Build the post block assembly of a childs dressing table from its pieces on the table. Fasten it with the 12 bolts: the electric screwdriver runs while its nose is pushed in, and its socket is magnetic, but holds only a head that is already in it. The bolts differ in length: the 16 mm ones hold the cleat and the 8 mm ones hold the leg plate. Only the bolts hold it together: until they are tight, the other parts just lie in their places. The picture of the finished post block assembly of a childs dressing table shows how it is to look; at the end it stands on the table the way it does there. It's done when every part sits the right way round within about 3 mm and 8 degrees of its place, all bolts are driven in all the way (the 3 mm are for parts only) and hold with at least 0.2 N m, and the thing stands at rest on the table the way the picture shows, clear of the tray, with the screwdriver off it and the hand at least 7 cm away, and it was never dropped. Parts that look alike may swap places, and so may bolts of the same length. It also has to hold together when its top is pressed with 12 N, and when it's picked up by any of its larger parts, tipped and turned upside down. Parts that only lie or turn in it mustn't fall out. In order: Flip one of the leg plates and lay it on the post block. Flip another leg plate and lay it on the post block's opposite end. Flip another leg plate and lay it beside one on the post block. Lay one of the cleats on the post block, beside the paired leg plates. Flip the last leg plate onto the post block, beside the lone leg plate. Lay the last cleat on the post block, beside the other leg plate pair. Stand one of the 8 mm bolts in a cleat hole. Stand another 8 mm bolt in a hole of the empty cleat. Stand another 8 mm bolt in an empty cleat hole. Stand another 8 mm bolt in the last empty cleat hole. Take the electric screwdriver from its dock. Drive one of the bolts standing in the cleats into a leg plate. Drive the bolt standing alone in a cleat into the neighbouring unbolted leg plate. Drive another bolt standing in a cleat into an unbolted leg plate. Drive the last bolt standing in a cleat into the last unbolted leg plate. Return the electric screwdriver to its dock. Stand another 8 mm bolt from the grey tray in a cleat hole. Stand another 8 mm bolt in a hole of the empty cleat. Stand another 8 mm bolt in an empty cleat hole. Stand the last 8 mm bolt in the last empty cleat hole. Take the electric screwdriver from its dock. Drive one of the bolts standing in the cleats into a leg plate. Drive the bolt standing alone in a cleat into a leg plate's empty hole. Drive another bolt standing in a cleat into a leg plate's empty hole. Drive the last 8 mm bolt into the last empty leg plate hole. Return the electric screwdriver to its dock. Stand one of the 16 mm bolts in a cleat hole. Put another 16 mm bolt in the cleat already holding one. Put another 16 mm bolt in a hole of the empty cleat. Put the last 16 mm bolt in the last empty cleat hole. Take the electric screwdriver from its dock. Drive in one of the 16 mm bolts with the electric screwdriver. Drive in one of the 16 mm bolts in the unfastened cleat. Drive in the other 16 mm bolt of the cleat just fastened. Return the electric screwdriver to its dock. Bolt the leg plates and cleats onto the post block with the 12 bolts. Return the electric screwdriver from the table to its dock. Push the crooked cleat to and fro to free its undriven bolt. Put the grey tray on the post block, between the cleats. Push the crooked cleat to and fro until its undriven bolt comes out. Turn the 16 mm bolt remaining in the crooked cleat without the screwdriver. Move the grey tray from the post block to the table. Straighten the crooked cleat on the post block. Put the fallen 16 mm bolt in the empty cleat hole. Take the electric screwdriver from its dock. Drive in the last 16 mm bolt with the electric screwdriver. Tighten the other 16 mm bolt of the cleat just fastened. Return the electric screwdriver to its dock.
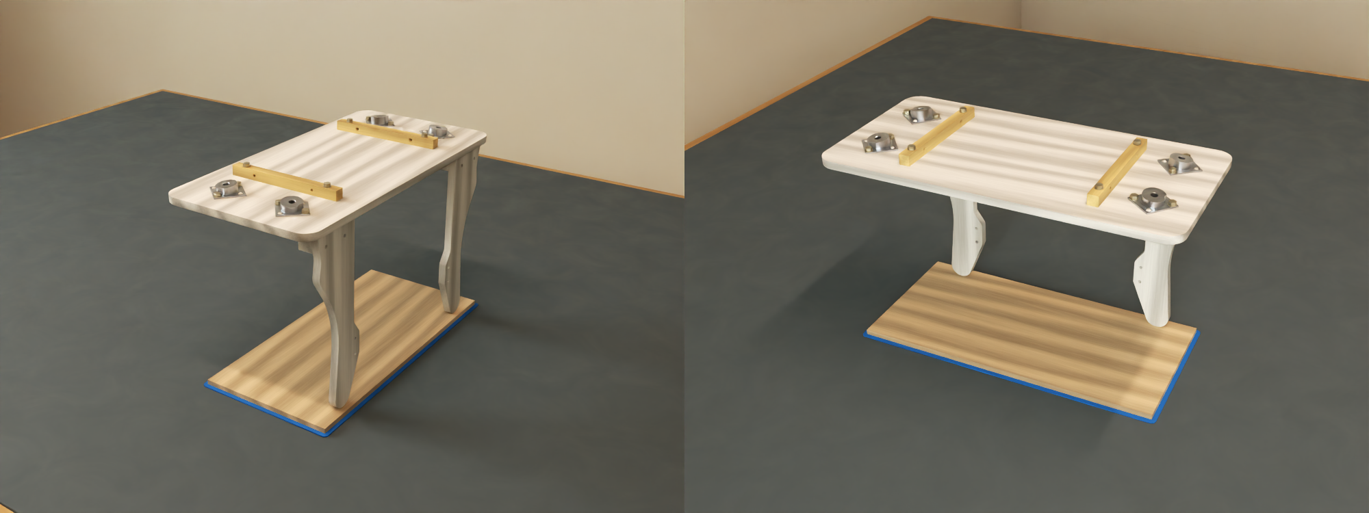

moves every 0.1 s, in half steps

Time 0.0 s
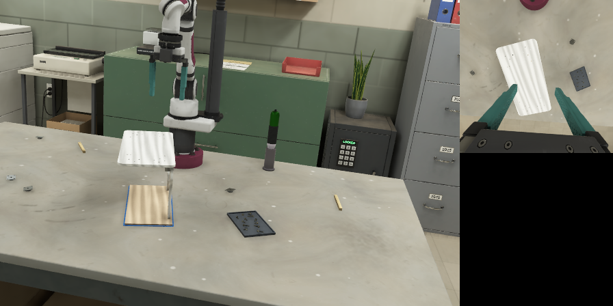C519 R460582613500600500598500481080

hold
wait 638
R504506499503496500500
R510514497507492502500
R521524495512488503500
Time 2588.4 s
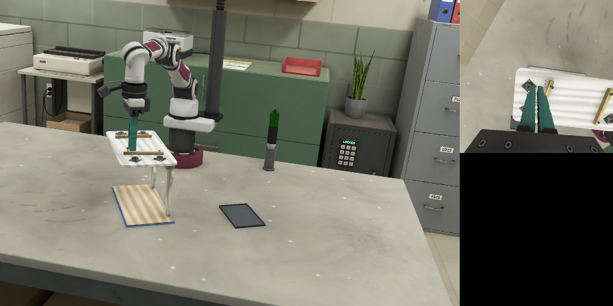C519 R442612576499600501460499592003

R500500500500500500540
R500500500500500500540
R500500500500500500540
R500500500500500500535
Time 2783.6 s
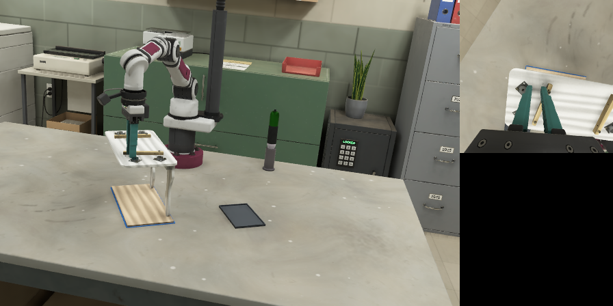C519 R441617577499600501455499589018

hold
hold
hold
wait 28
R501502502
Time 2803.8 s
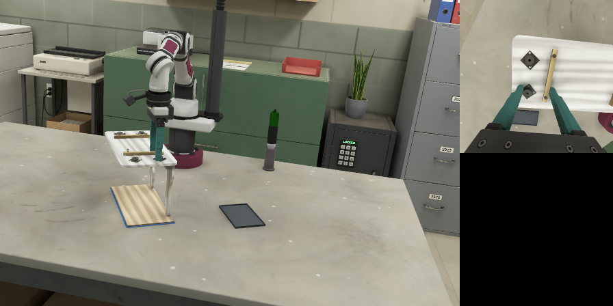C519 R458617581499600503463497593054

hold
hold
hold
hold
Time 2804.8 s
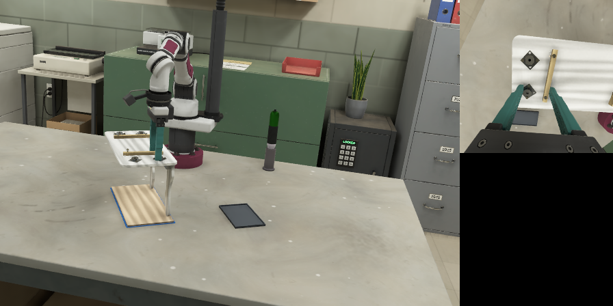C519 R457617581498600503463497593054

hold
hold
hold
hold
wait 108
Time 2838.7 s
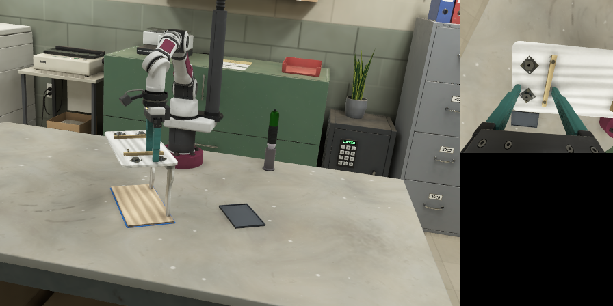C519 R455617581500600500462500593066

R494500499
hold
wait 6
R500500500500500500494
hold
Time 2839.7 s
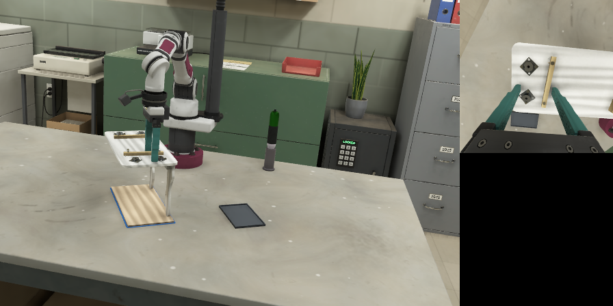C519 R455617581499600500462499593066

hold
hold
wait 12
R500500503
R499502506
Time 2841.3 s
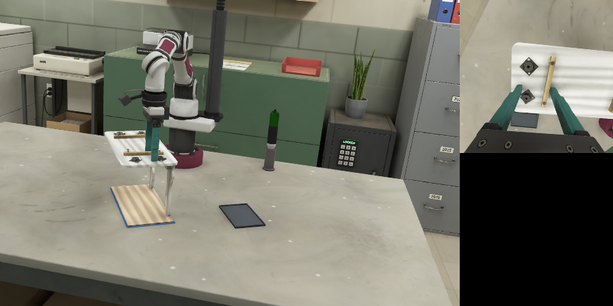C519 R455618581499600500462499593060

hold
hold
R501500502
hold
hold
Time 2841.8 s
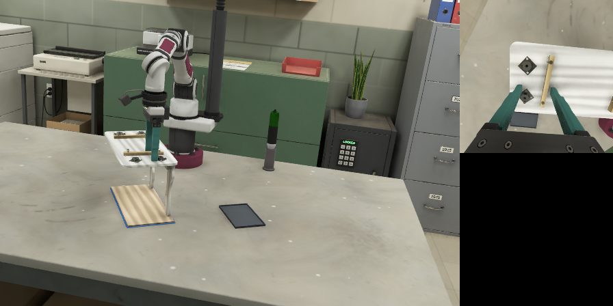C519 R455618581499600500462499593060

hold
hold
hold
hold
hold
hold
R500500500500500500492
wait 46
R500500500500500500497
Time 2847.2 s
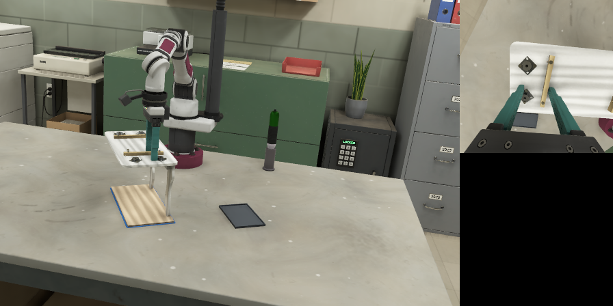C519 R455618581499600500462499593052

R500500500500500500496
R500500500500500500508
R500500500500500500497
hold
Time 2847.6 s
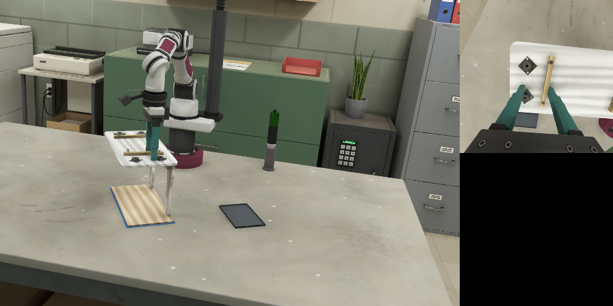C519 R455618581499600500462499593048

hold
hold
hold
hold
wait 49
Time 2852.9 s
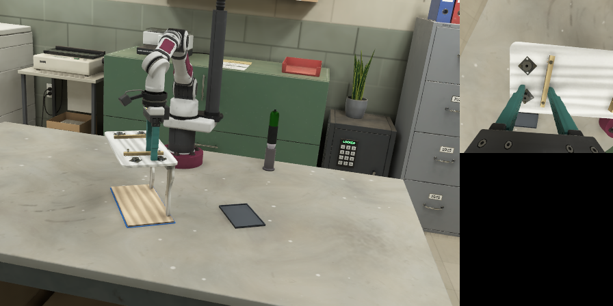C519 R455618581499600500463499593048

hold
hold
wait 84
R498500501500500500497
hold
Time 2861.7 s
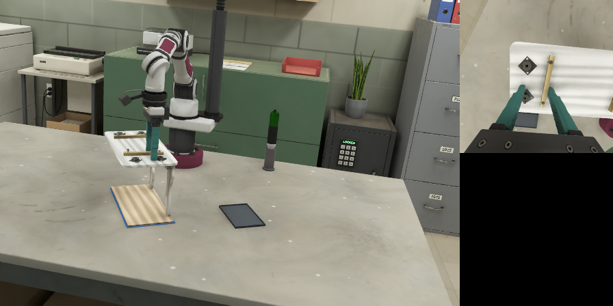C519 R455618581499600500463500593047

hold
hold
R500500500501500502497
hold
hold
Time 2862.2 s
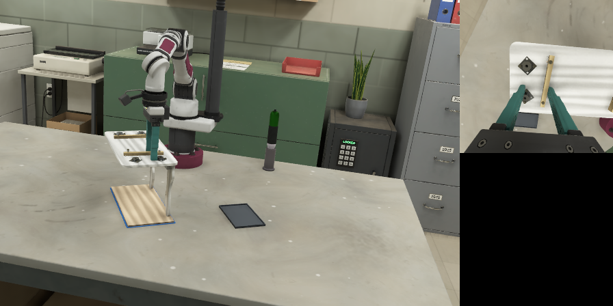C519 R455618581499600500463499593047

hold
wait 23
R500502500500498500496
hold
hold
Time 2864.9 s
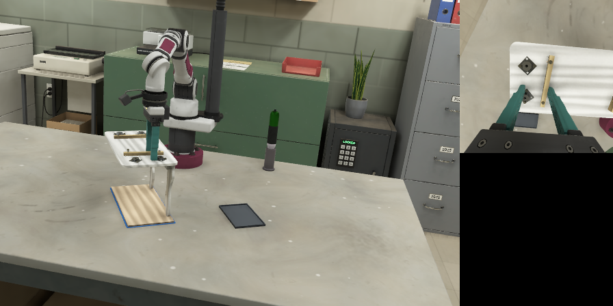C519 R455618581499600500463499593047

hold
hold
hold
hold
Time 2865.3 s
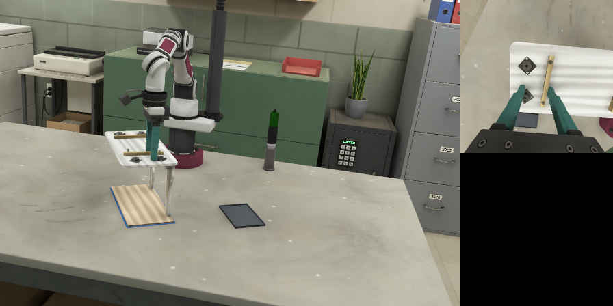C519 R455618581499600500463499593047

hold
hold
hold
hold
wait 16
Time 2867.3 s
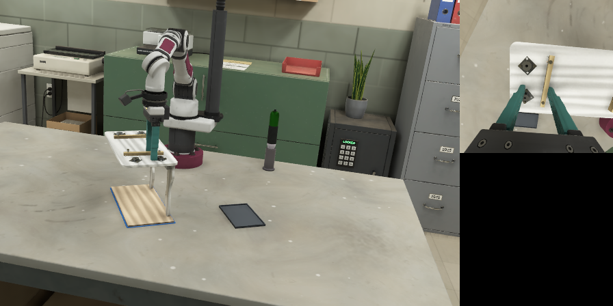C519 R455618581499600500463499593047

hold
hold
hold
hold
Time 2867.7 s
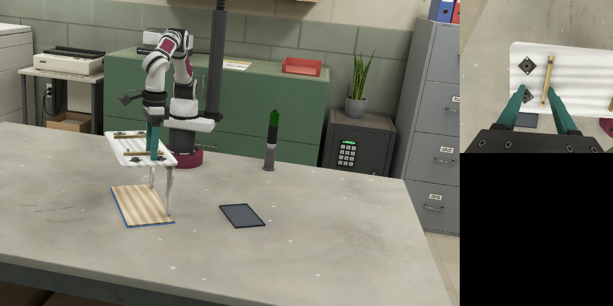C519 R455618581499600500463499593047

hold
hold
hold
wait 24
R500502500502500499505
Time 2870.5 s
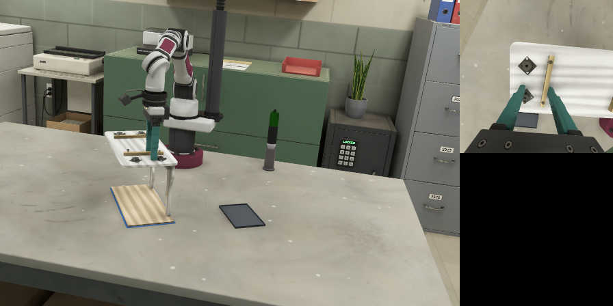C519 R455618581499600500463499593047

hold
hold
hold
hold
hold
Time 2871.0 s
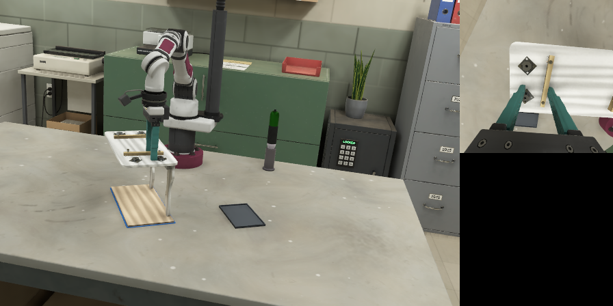C519 R455618581500600501463499593047

hold
hold
hold
hold
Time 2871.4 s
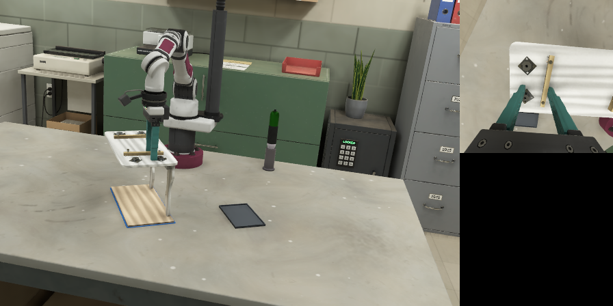C519 R455618581500600501463499593047

hold
hold
hold
hold
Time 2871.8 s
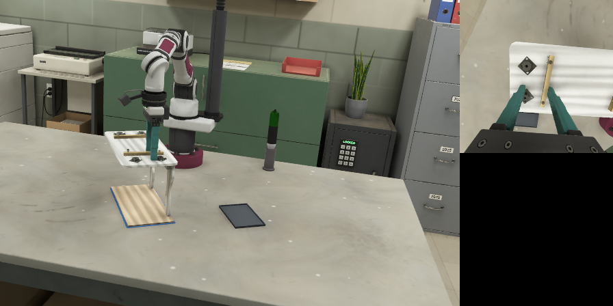C519 R455618581500600501463499593047

hold
hold
hold
hold
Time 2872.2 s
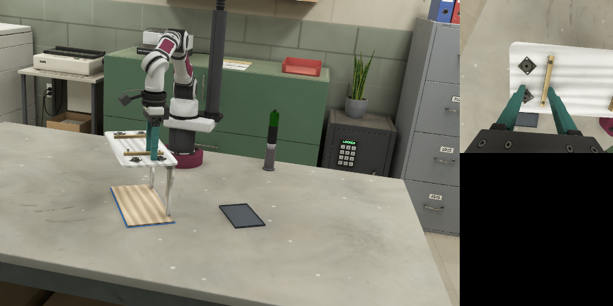C519 R455618581500600501463499593047

hold
hold
hold
hold
hold
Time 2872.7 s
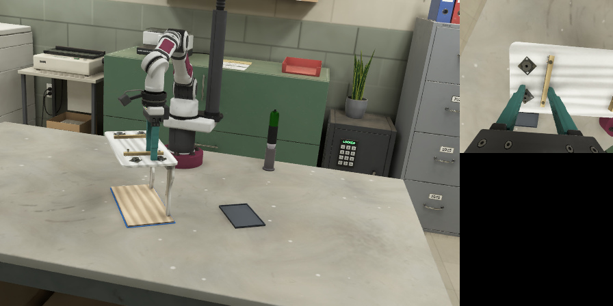C519 R455618581500600501464499593047

hold
hold
hold
hold
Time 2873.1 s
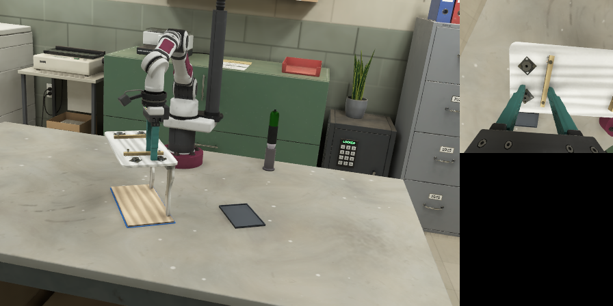C519 R455618581500600501464499593047

hold
R500502500501498502504
hold
hold
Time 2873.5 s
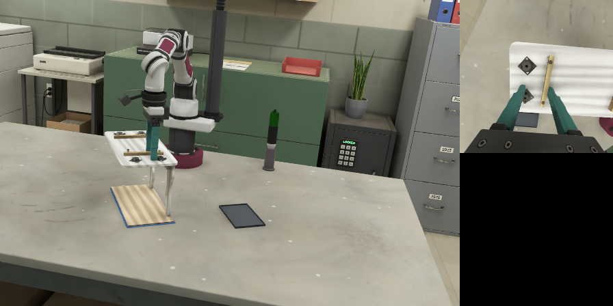C519 R455618581500600501464499593047

hold
hold
hold
hold
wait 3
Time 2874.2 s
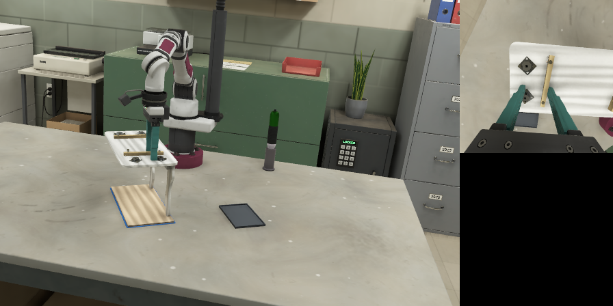C519 R455618581499600501464499593047

hold
hold
hold
hold
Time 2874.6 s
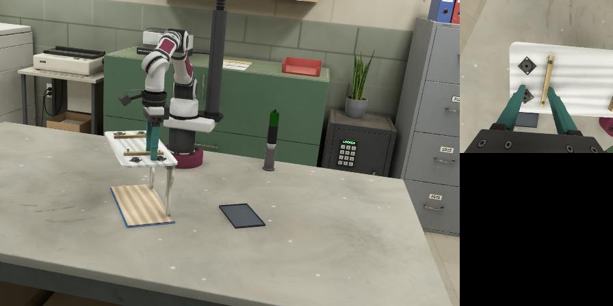C519 R455618581499600501464499593047

hold
hold
hold
R500502500500498500500
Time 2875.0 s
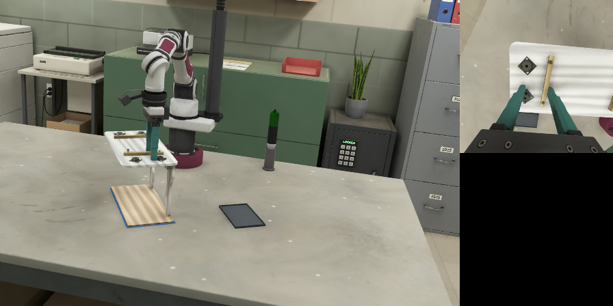C519 R455618581499600501463499593047

hold
hold
hold
hold
hold
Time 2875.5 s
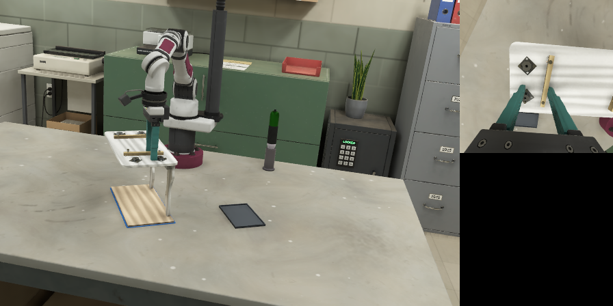C519 R455618581499600501463499593047

hold
hold
hold
hold
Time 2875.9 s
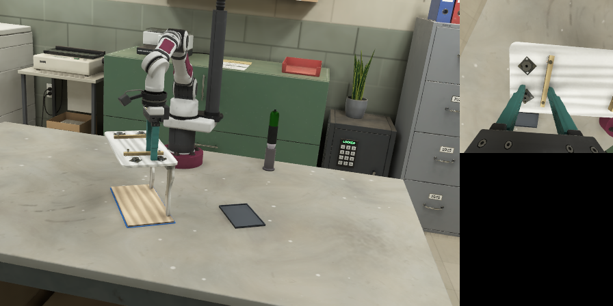C519 R455618581499600501463499593047

hold
hold
hold
hold
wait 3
